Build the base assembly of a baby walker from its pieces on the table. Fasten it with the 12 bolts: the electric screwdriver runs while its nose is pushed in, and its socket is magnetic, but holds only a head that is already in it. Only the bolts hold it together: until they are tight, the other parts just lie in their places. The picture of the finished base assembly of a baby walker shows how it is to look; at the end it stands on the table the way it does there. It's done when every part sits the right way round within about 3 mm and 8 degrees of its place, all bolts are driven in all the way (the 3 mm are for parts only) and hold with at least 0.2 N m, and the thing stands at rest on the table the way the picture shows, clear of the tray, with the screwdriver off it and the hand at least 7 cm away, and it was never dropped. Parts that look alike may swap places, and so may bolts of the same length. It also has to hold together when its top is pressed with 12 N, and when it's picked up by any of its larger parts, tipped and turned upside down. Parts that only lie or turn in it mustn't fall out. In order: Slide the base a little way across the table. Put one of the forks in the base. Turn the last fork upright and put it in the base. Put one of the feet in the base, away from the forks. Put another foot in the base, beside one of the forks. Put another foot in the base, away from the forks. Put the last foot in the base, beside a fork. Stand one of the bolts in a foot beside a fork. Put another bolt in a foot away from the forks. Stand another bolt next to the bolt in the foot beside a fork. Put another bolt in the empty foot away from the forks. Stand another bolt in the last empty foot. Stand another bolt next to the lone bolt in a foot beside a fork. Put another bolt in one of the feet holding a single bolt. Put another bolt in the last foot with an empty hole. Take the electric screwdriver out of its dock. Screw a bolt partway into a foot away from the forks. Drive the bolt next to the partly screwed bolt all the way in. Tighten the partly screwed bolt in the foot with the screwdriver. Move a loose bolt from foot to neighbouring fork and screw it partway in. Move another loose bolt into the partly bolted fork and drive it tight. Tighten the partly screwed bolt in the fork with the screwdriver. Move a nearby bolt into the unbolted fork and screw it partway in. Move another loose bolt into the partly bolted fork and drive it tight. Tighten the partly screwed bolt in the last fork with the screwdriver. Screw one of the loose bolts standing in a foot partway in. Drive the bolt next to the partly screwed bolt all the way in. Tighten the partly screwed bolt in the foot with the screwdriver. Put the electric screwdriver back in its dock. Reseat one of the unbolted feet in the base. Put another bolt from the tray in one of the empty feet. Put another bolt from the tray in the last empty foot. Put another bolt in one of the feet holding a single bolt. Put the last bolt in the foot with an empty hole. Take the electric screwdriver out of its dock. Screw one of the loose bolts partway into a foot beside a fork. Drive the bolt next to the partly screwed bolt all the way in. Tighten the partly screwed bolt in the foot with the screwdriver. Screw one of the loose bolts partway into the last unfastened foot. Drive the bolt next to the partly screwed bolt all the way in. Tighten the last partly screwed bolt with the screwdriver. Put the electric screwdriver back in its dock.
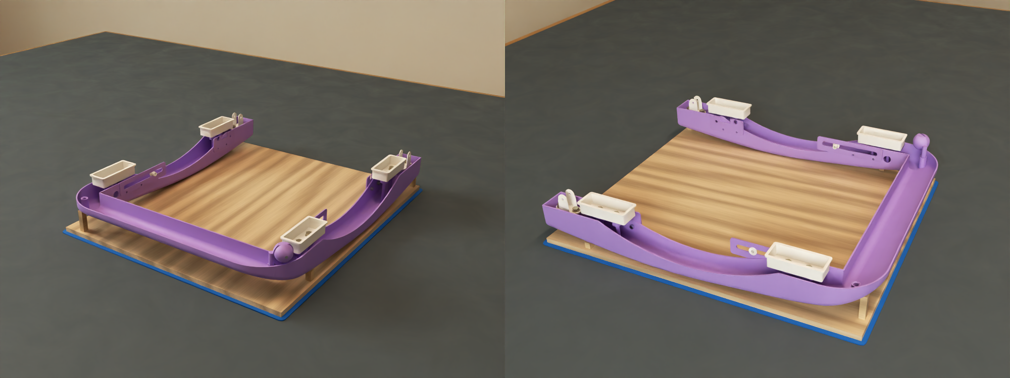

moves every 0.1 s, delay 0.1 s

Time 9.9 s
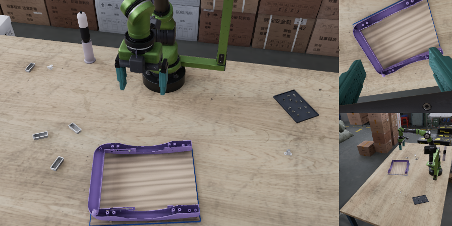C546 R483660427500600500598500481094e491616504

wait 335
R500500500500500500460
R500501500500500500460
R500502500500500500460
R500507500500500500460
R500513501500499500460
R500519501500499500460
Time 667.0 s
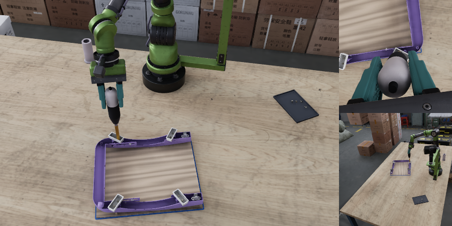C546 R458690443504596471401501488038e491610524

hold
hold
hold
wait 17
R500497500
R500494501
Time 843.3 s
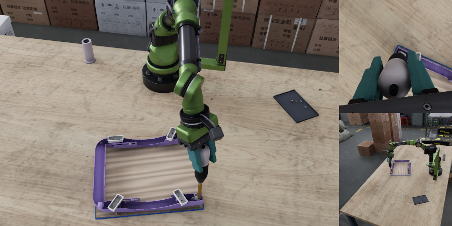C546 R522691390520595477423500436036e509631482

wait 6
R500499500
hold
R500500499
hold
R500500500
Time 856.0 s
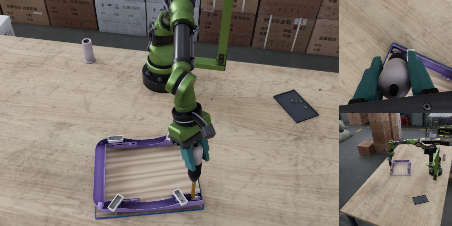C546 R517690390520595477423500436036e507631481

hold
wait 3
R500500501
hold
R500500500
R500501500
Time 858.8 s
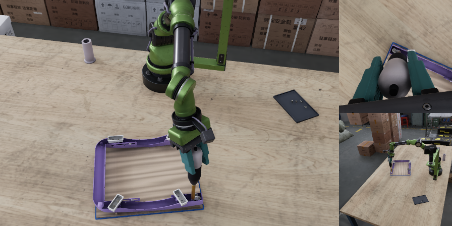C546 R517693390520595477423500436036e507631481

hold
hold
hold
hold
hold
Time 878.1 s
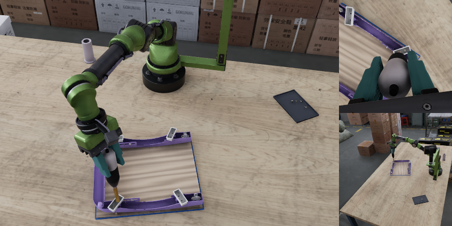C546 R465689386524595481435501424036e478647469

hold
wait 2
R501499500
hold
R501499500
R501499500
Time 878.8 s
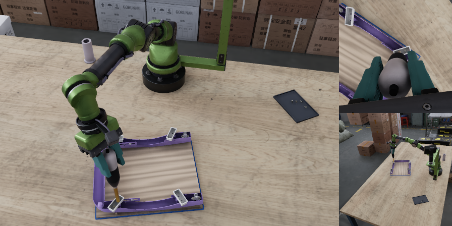C546 R465689386523595481435501424036e478647469

hold
R501498500
hold
hold
hold
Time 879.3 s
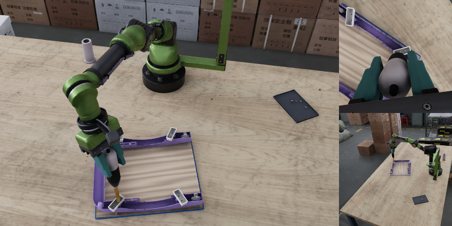C546 R465689386523595482435501424036e478647469

R500498500
hold
hold
R499499500
hold
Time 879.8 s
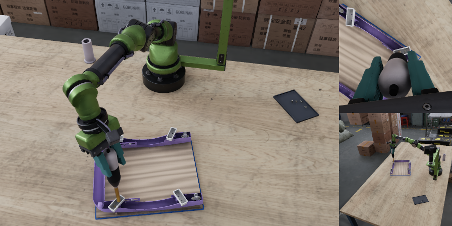C546 R466689386524595481435501424036e478647469

hold
hold
hold
R500500500
hold
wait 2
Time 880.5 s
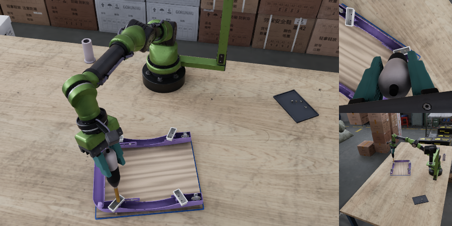C546 R465689386524595481435501424036e478647469

R501499499
R501499498
hold
R500499499
R500499499
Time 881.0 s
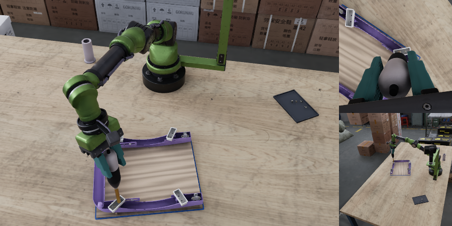C546 R466689385524595481435501424036e478648468

hold
hold
hold
R500500500
hold
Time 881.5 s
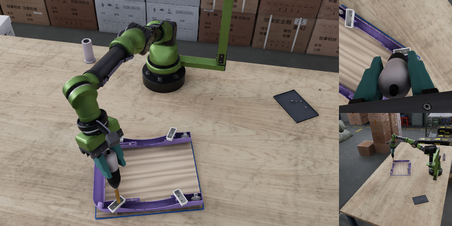C546 R466689385524595481435501424036e478649468

R500499500
hold
hold
hold
hold
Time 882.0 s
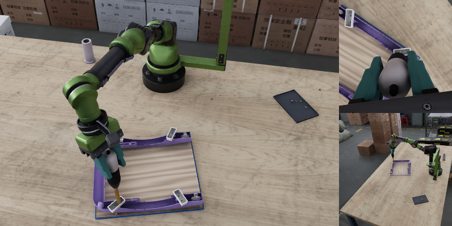C546 R466689385524595481435501424036e478649468

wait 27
R500499501
hold
R500500501
hold
R500500500
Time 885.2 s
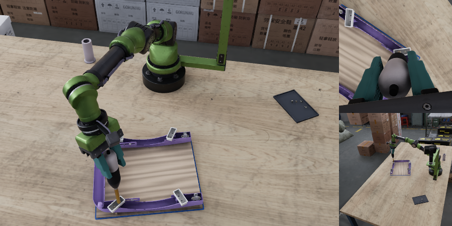C546 R465690385523595481435501424036e478648468

R500501500
hold
hold
hold
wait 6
R501500499
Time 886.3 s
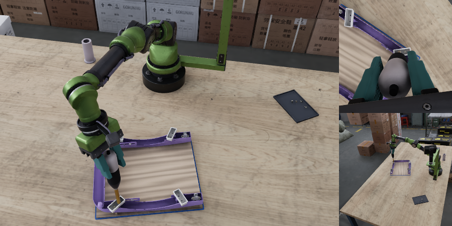C546 R466690385524595481435501424036e478648468

R501500497
R501500497
R500500498
R500500498
hold
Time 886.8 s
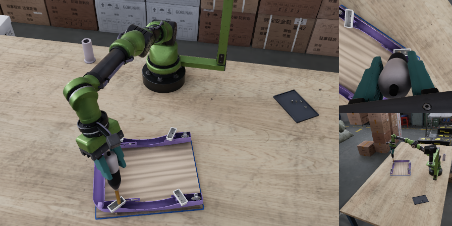C546 R466690385523596482435502424036e477651467

R500500499
R499500500
R499500501
hold
hold
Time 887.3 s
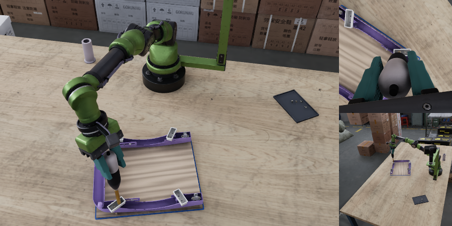C546 R466690385524595481435501424036e477650467

hold
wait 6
R500498501
hold
hold
hold
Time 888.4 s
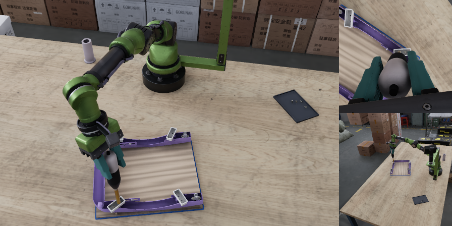C546 R466690385523595481435501424036e478649468

R500498501
hold
hold
hold
hold
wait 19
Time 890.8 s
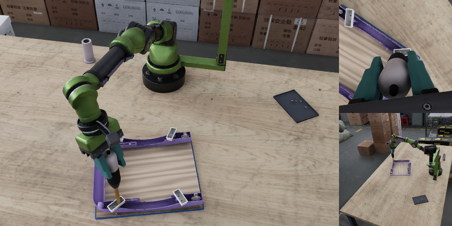C546 R466690385523595481435501424036e478649468

hold
hold
hold
R500499500
R500500500
hold
R500500500
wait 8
R500500499
R501500498
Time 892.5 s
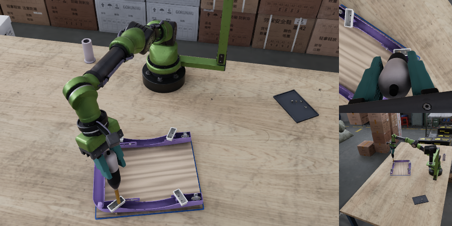C546 R466690385524595481435501424036e478649468

R501500498
R500500498
hold
hold
R500500500
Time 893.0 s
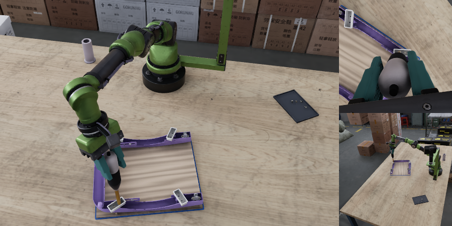C546 R466690384524595482435501424036e477651467

R499500501
hold
R500500501
hold
hold
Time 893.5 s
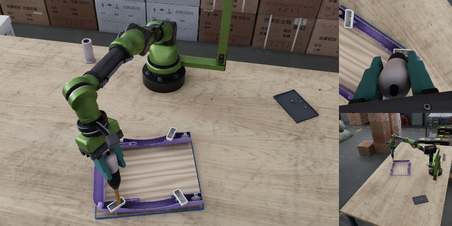C546 R466690385524595481435501424036e478649467

hold
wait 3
R500498500
R500497501
hold
hold
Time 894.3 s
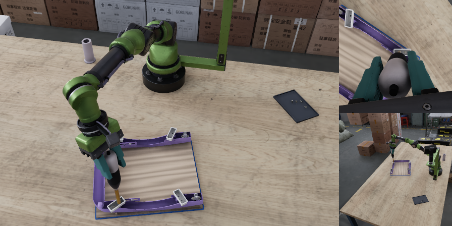C546 R466689385524595482435501424036e478650467

hold
hold
hold
R500499501
hold
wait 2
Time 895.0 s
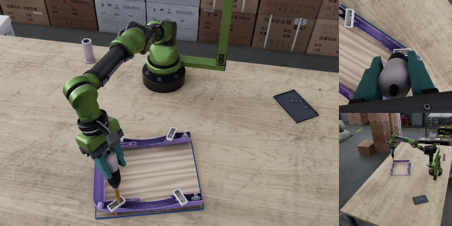C546 R466689385523595481435501424036e478649468

hold
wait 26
R500500501
hold
R501500501
hold
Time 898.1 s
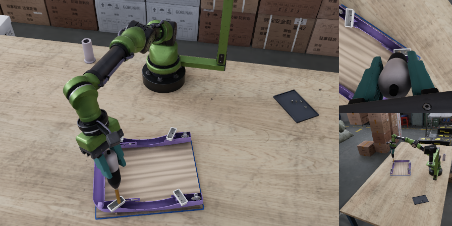C546 R466690385523595481435501424036e478648468

R500500500
hold
hold
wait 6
R500500499
R500500498
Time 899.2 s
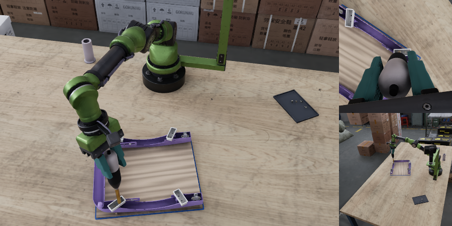C546 R466690385524595481435501424036e478648468

R500500497
R500500497
hold
R501500499
R501500500
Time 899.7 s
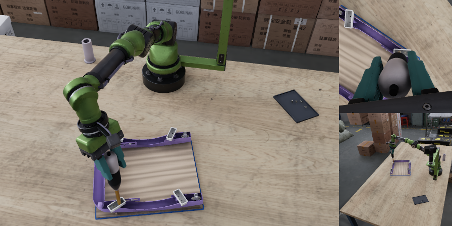C546 R466690384523595482435501424036e477651467

R501500501
R500500502
hold
hold
hold
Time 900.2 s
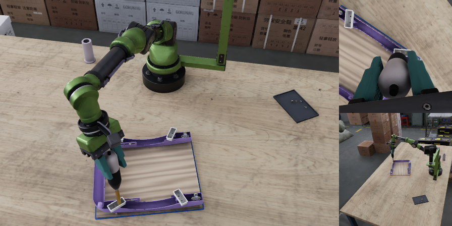C546 R466690385523595481435501424036e478649468

hold
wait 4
R500498501
hold
R500497501
R499498501
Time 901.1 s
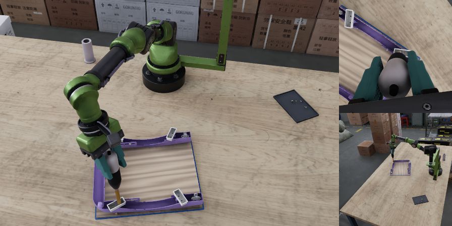C546 R466690385523595481435501424036e478649468

hold
R499499501
hold
hold
hold
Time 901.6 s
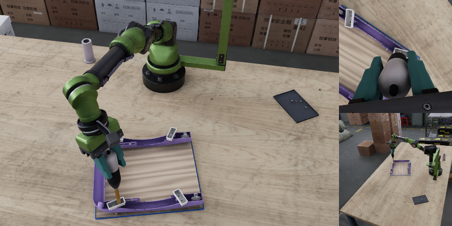C546 R466689385524595481435501424036e478649468

hold
hold
hold
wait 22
R499499501
hold
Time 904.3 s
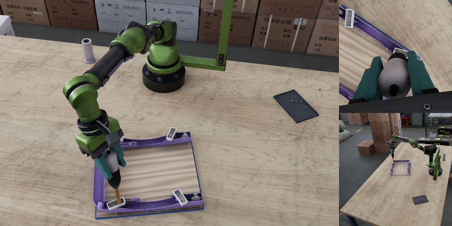C546 R466689385524595481435501424036e478649468

R499500501
hold
hold
R500501501
hold
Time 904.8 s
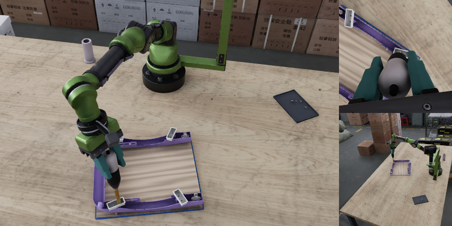C546 R465690385524595481435501424036e478648468

hold
hold
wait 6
R500500501
R499501501
R499501500
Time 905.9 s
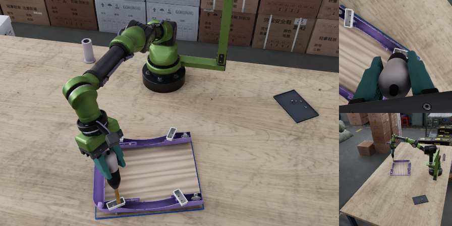C546 R465690385524595481435501424036e478648468

R499501499
R499501498
R499501497
hold
hold
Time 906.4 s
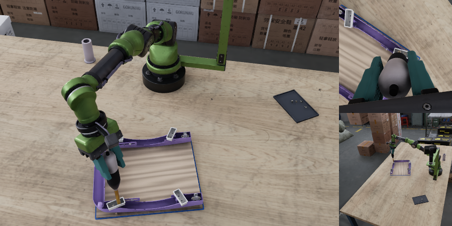C546 R465690385524595482435502424036e477651467

hold
hold
R500500500
R500500501
hold
hold
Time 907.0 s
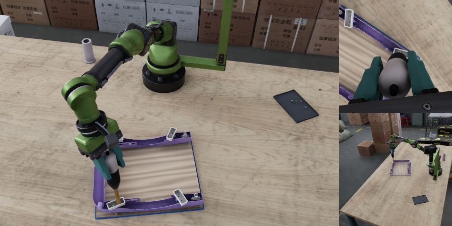C546 R465690385524595481435502424036e477650467

R500501500
hold
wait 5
R500501500
R500502500
R500503500
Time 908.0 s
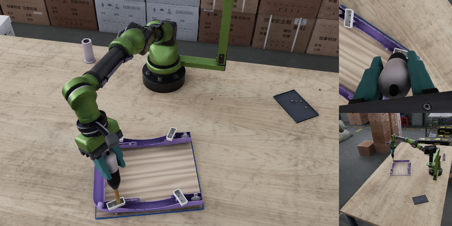C546 R465690385524595481435501424036e478649468

R500504500
R500504500
hold
hold
hold
